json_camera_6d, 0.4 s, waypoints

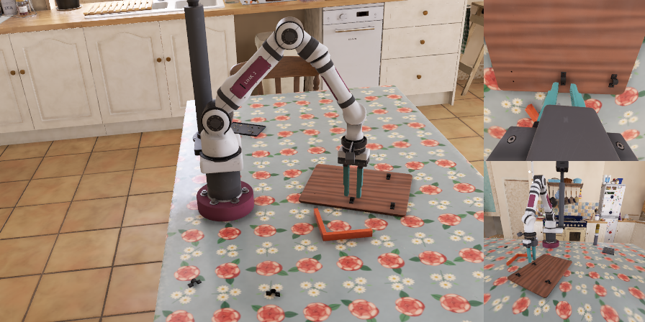R 321 91 1473, 8 89 45, 91 12 -39, 23. Camera 819, -7 -89 -46
{"arm": {"position": [0.321, 0.091, 1.473], "rotation": [0.398, -0.442, 0.804, 0.914, 0.118, -0.387], "gripper": 0.023}}

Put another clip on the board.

{"arm": {"position": [0.313, 0.115, 1.401], "rotation": [0.736, -0.316, 0.598, 0.668, 0.197, -0.718], "gripper": 0.028}}
